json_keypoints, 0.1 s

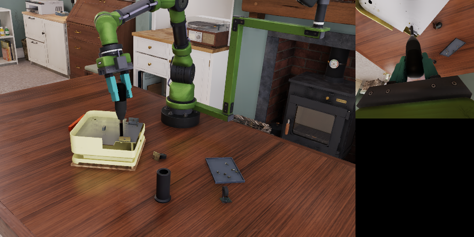R 418 108 1003, 4 36 -93, -99 11 1, 37. Camera 1057 870 1362, -70 -59 -40, -66 75 5
{"arm": {"points": [413.6, 64.7, 1114.6, 446.0, 104.3, 1002.4, 389.8, 110.8, 1002.7]}}

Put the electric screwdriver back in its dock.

{"arm": {"points": [412.3, 64.6, 1130.4, 427.2, 106.8, 1018.5, 406.8, 109.1, 1018.6]}}
